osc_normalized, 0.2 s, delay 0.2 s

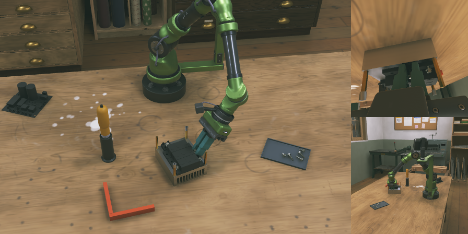R 403 65 65, 20 -54 -82, 95 32 2, 11. Camera 1372 -139 1070, -74 10 -66, 13 99 0

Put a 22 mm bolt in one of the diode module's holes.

[0.000, 0.000, 0.000, 0.000, 0.000, 0.000, 0.45]
